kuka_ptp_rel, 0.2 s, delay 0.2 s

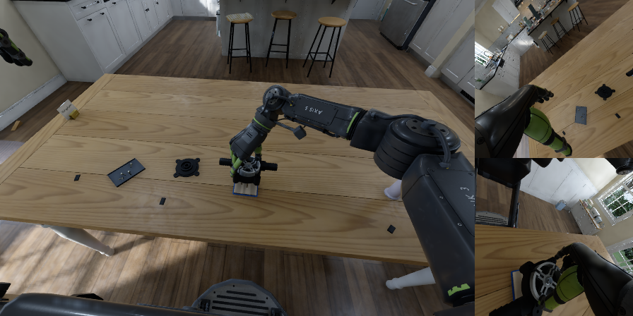R joints 84 12 -96 63 -53 76 87, 473 25 118, 4 7 -100, -71 71 2, 56, tips 17 -1 123, 15 96 125, 6 44 74, -10 40 66, -22 40 59. L joints 7 99 36 103 99 -94 18, 366 445 445, 0 0 -100, -100 0 0, 96, tips 15 12 123, 21 -106 124, 4 -106 125, -13 -107 122, -28 -104 102. Torso joints 393. Base. Head 6 50. Camera 98 12 598, 64 6 -76, 10 -99 0

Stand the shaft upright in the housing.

R: PTP_REL {A1 0.05, A2 -0.03, A3 -0.03, A4 0.12, A5 -0.03, A6 -0.07, A7 0.13}
R: GRIP(68.6)
L: PTP_REL {A1 0.15, A2 -0.20, A3 0.03, A4 -0.02, A5 -0.09, A6 -0.19, A7 -0.10}
